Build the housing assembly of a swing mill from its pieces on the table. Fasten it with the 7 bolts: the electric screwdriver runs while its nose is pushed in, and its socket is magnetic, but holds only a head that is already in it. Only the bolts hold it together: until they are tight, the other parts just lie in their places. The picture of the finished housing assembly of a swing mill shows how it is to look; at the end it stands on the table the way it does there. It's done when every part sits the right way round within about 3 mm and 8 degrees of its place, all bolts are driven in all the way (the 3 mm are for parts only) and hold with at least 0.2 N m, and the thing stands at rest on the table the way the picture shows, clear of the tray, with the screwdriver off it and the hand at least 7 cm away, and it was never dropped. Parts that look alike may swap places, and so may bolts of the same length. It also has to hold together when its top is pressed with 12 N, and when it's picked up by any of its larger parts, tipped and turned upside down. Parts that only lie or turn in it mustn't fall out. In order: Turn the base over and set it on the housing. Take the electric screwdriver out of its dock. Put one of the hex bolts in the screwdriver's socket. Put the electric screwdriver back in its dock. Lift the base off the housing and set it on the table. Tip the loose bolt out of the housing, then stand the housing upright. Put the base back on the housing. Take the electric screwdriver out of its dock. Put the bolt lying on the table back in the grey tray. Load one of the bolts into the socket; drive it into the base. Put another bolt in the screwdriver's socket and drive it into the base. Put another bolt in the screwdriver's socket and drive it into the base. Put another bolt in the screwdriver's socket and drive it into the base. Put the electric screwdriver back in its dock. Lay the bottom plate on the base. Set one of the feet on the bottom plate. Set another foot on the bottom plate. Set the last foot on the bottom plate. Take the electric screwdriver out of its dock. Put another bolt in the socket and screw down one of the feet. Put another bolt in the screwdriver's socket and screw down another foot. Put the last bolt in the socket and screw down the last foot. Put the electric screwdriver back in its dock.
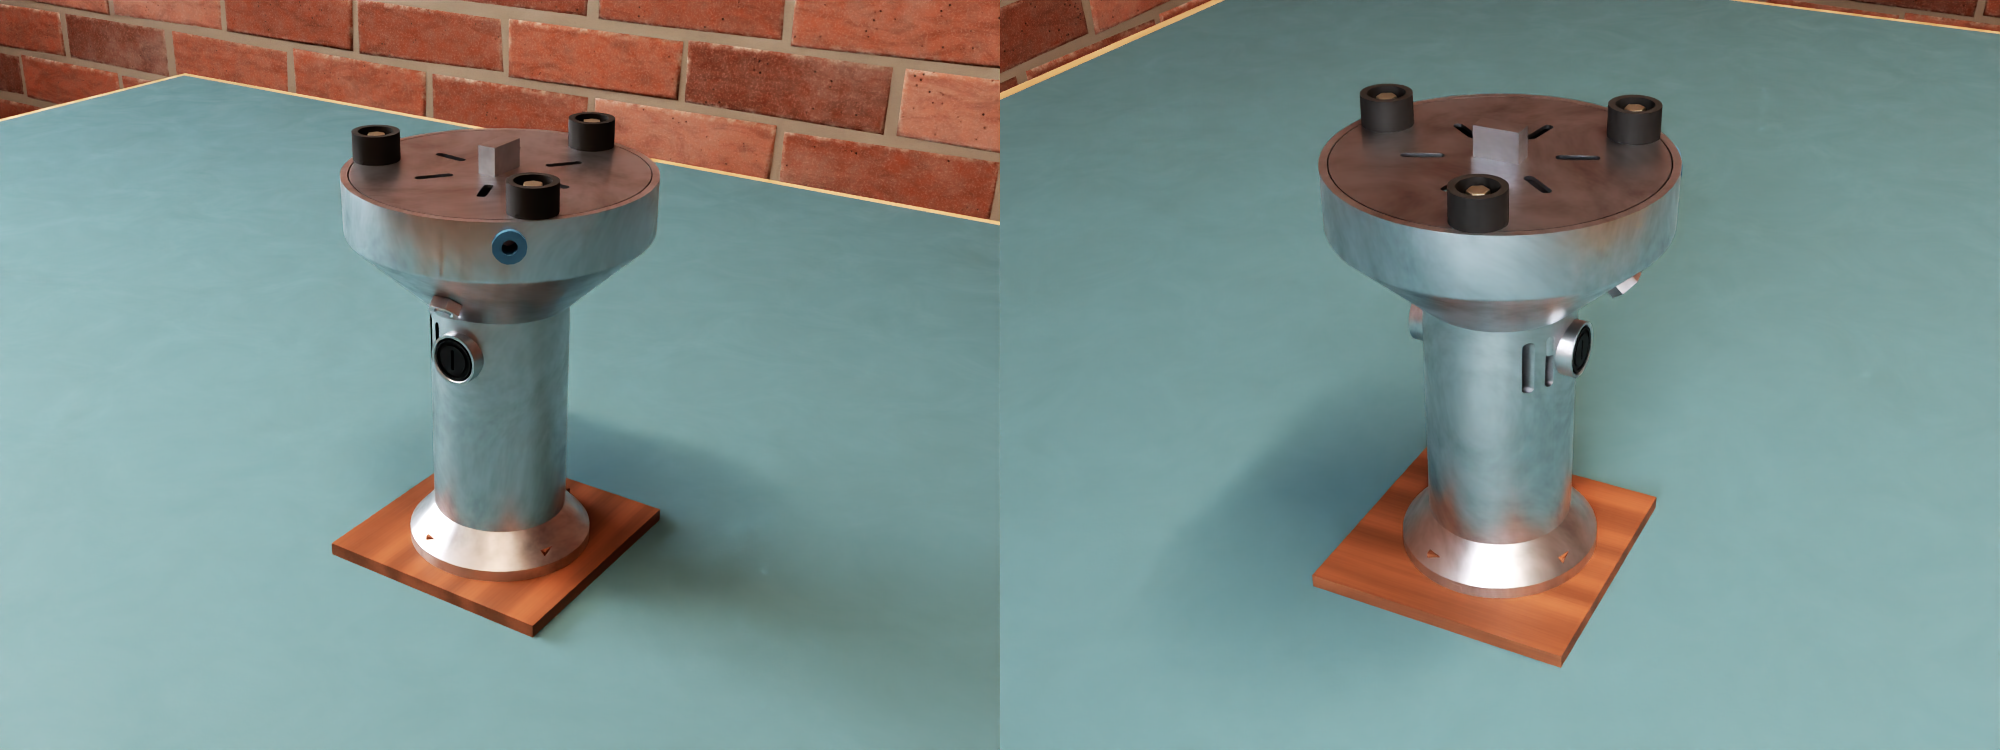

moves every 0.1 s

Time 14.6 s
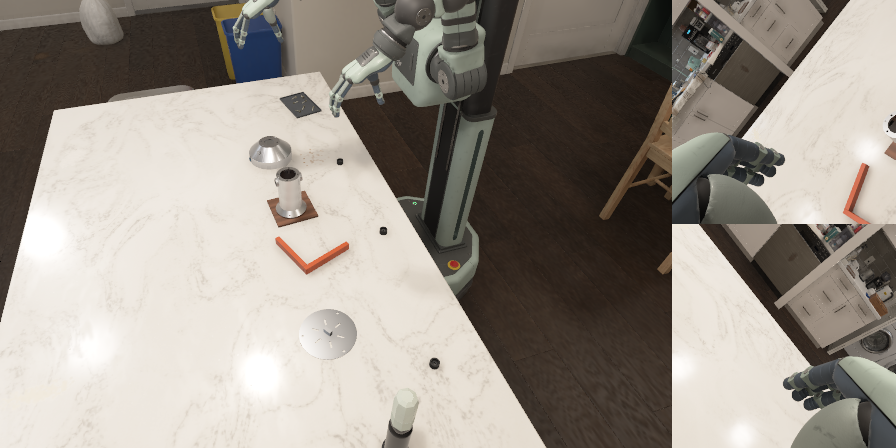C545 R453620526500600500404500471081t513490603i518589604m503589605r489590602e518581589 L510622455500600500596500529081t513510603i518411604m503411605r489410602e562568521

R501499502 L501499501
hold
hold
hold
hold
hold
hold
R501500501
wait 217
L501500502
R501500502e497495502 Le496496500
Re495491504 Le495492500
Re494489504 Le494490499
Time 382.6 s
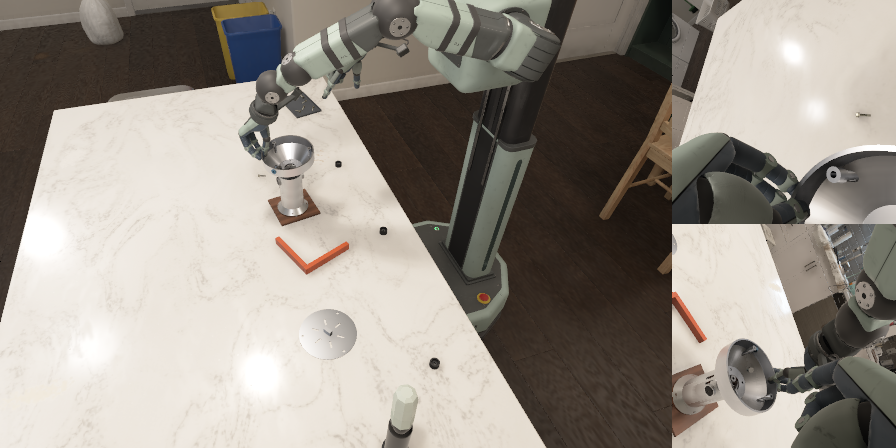C545 R502639502482598510423493437061t513489603i513589604m505537563r492534555e520552562 L454671483519598489588478458000t514464603i519453605m503458606r491465601e529584472

Li497518491m502511494
Lt498473483i497520490m502510495
L502499500498501501500i497519491m502509496
L502499500495502503500i497517492m502507497
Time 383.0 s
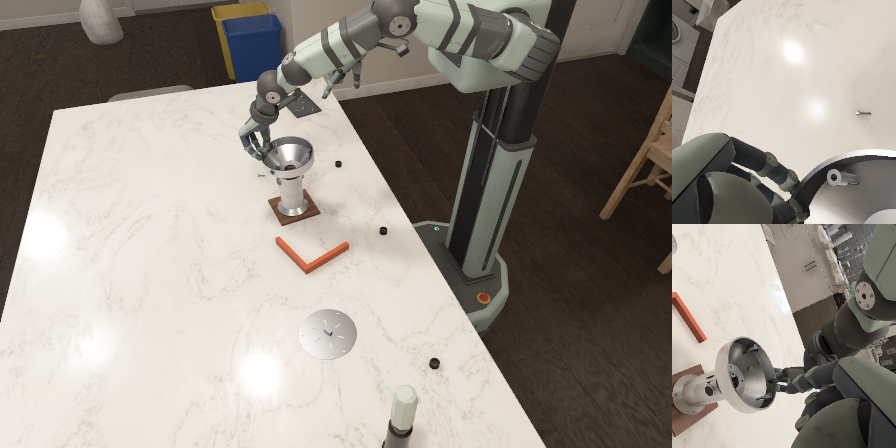C545 R502639502482598510423493437061t513489603i513589604m505537563r492534555e520552562 L454672483518598488588479457000t514463603i520453605m501458606r491464601e529583472

L502498500494502504500t499472483
L503498501494502504500i498518491m502509495
L503498500496502502500i500522488
L502498500498501501500i500523488m503508496
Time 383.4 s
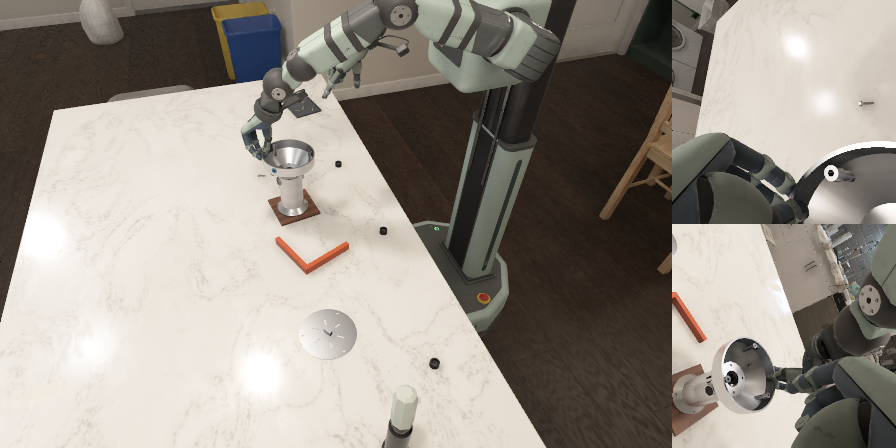C545 R502639502482598510423493437061t513489603i513589604m505537563r492534555e520552562 L454671483512597480588480456000t513463603i517453605m501458606r491465600e530581475

Li499521489
Li498518492
Li498516492m502512492
Lm501514491
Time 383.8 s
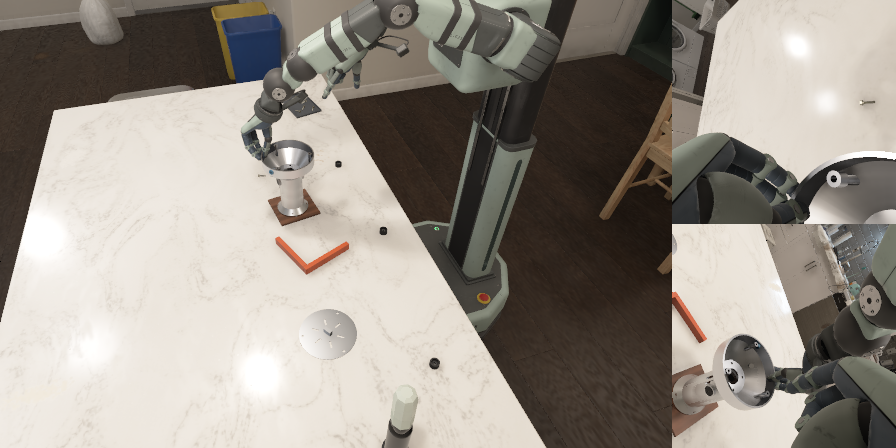C545 R502639502482598510423493437061t513489603i513589604m505537563r492534555e520552562 L454671483511597479588480456000t513464603i518454605m502458606r491464601e530580475

Li498517491m501513492
Li499520490m502509495
Lm502510495
Lt500471482i499519490m501512493
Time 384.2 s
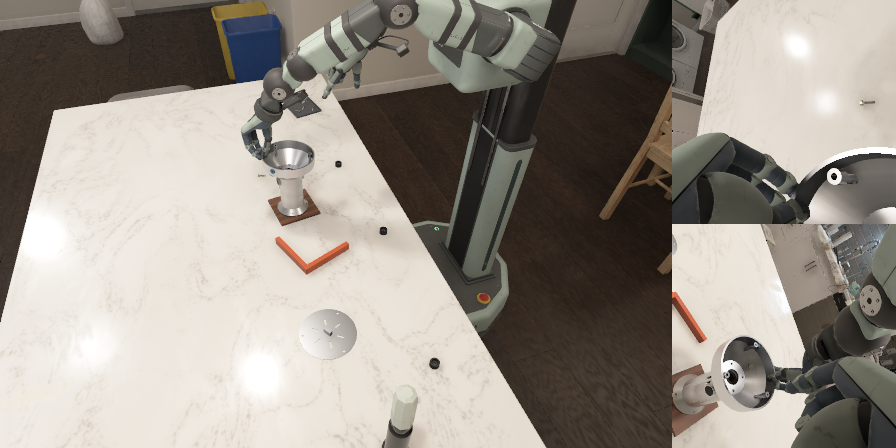C545 R502639502482598510423493437061t513489603i513589604m505537563r492534555e520552562 L454671483511597479588480456000t513464603i518454605m501459606r491465600e530580475

Li498518491m502509495
Lm502507496
Lm502510494
Li497517492
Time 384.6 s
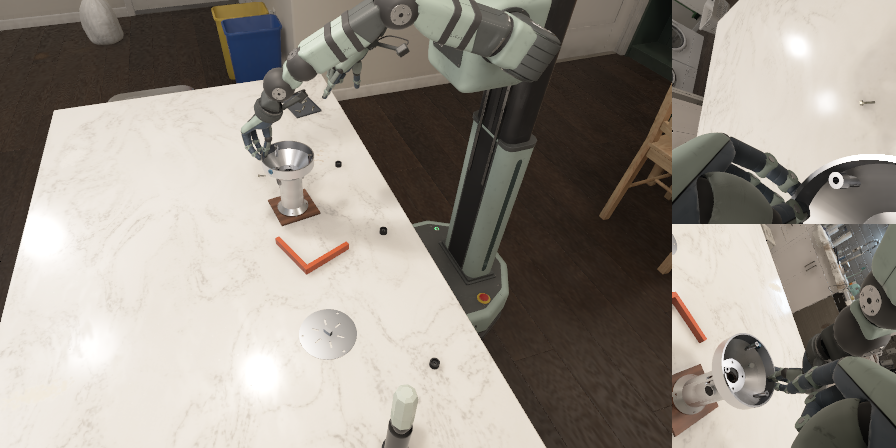C545 R502639502482598510423493437061t513489603i513589604m505537563r492534555e520552562 L454671483511597479588480456000t513464603i519454605m501458606r491464601e530580475

Li497516492m503508496
Li497515493
Lt501471482r500501499
Li498518491m502512493
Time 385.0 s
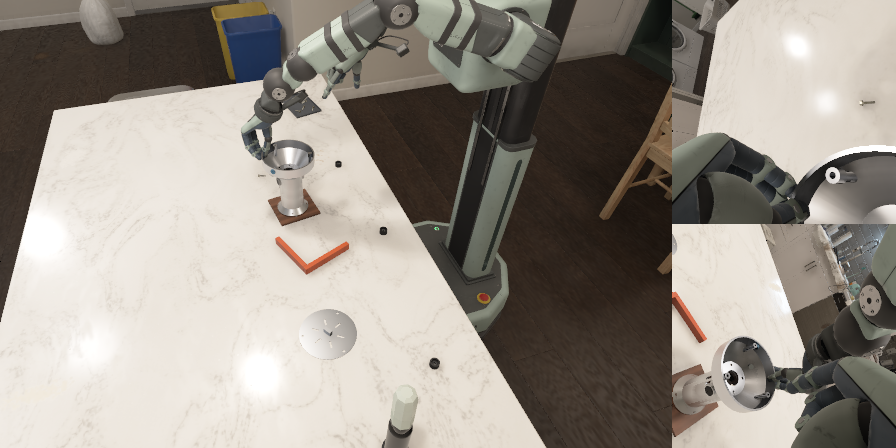C545 R502639502482598510423493437061t513489603i513589604m505537563r492534555e520552562 L454671483511597479588480456000t513463603i517453605m503457607r491464600e530580475

Li499520490m501514492
Li499521489m502512493
Li499520490m502509495
Li498518491m502510495
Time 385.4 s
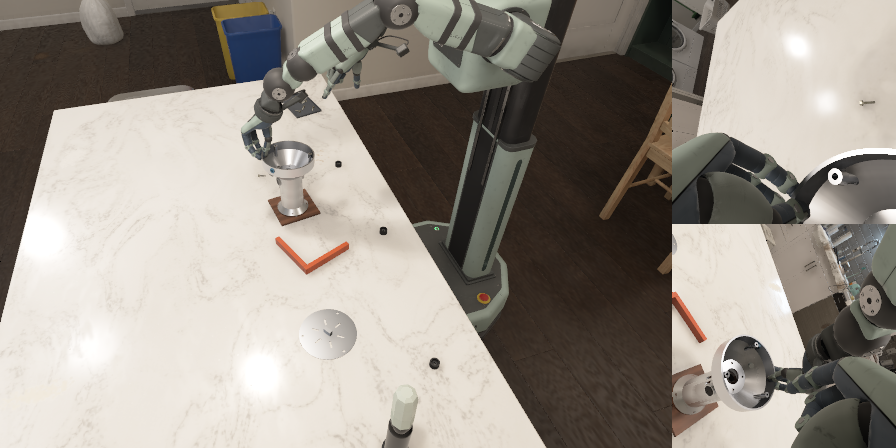C545 R502639502482598510423493437061t513489603i513589604m505537563r492534555e520552562 L454671483511597479588480456000t514464603i518454605m502459606r491464600e530580475

Lm502508496
hold
hold
Li497517492
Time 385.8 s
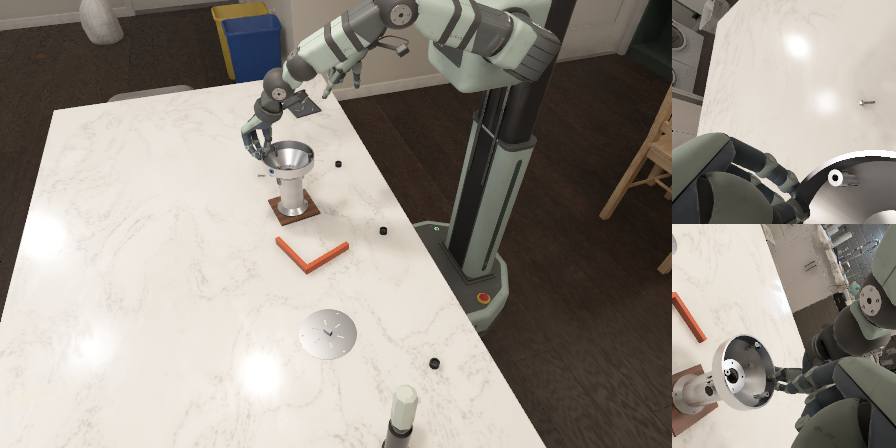C545 R502639502482598510423493437061t513489603i513589604m505537563r492534555e520552562 L454671483511597479588480456000t514464603i519454605m501458606r490464600e530580475

hold
hold
Lt501471482i497516492
hold
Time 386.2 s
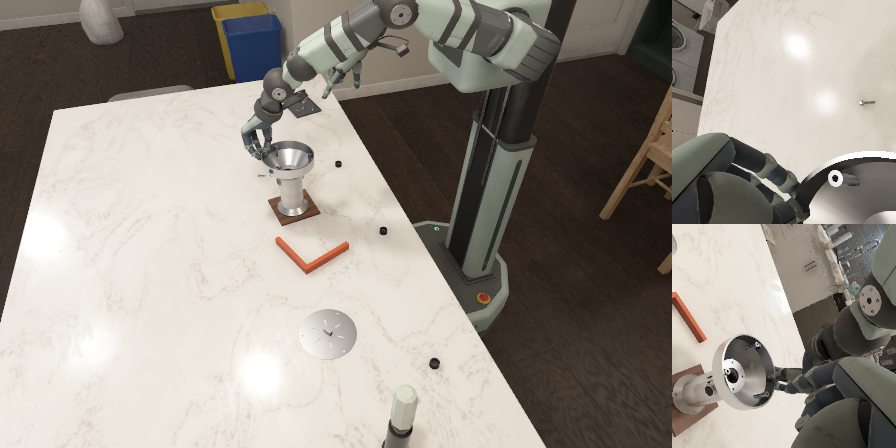C545 R502639502482598510423493437061t513489603i513589604m505537563r492534555e520552562 L454671483511597479588480456000t513463603i516453605m501458606r490464600e530580475

Li497518491
Lt501472483i501523488
Li501525486
L501499501500500499500i498521489m502505497
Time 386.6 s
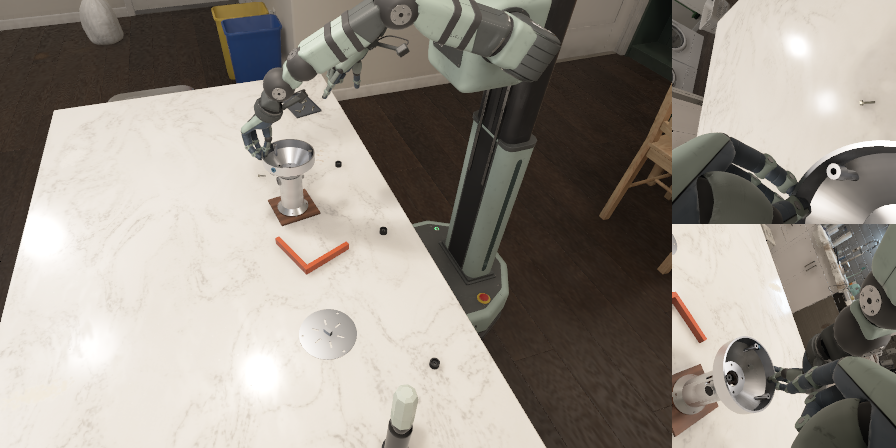C545 R502639502482598510423493437061t513489603i513589604m505537563r492534555e520552562 L454671483512597479588480456000t515463603i518453605m501459606r491465600e530580475

L501500503501499498500i498519491m502507497
L500501503502498497500i498518491m502507496
Lm502509495
L501499501501500499500i498520490m503507496
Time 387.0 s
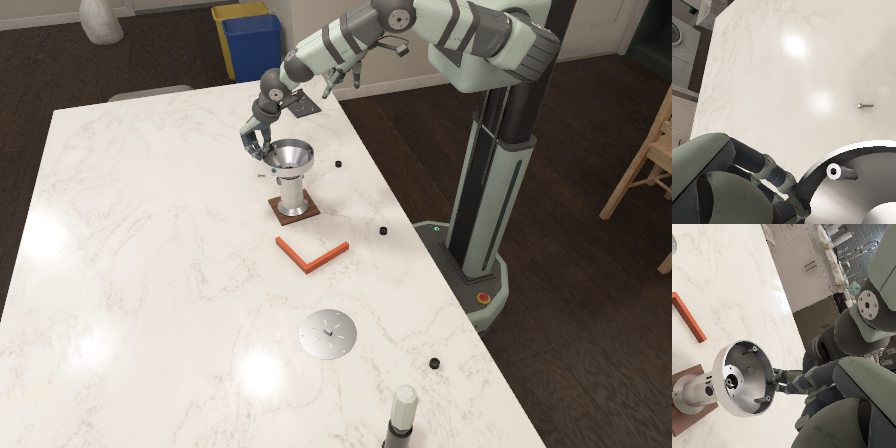C545 R502639502482598510423493437061t513489603i513589604m505537563r492534555e520552562 L454672484515597481588479457000t515463603i518453605m501459606r491465600e529582475

hold
hold
Li498519491m501512493
Li498518491m501514491
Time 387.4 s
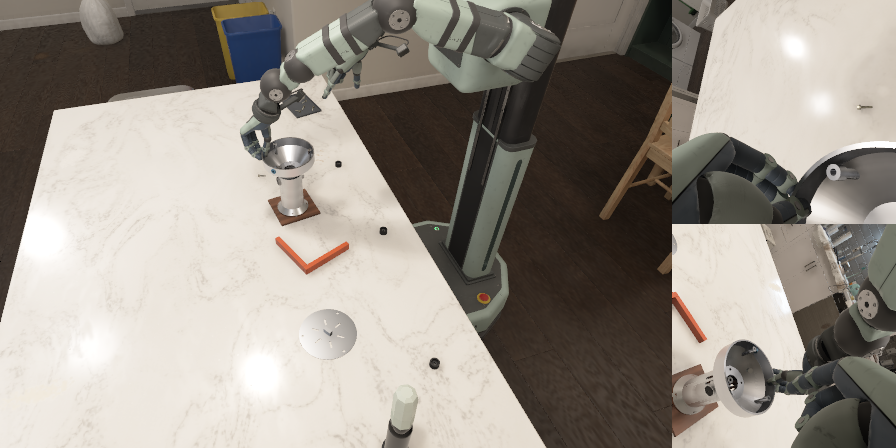C545 R502639502482598510423493437061t513489603i513589604m505537563r492534555e520552562 L454672484515597482588479457000t515463603i518453605m504458606r491465600e529582475

Lt498472483
Li498520490m501513492
Li499521489m501509496
Lm501507497
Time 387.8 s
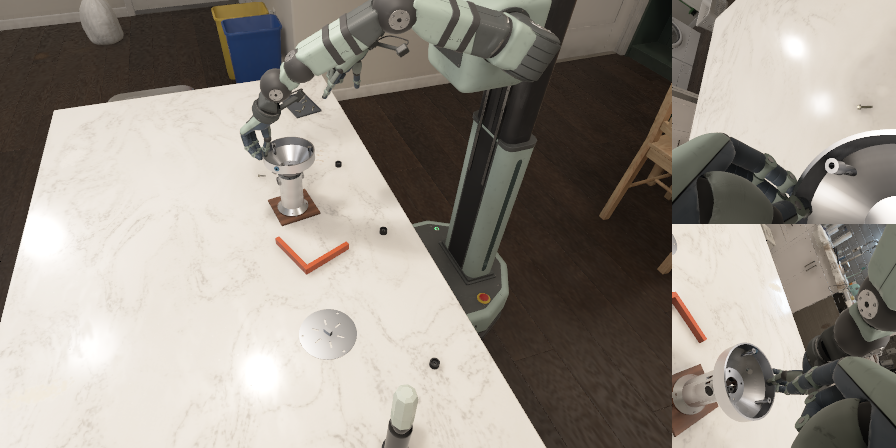C545 R502639502482598510423493437061t513489603i513589604m505537563r492534555e520552562 L454672484515597482588479457000t516463603i519453605m505459606r491465600e529582475

Li498519491m501510494
Li497517492m500515490
Lt498472482i498518491m502509495
Lm502507496
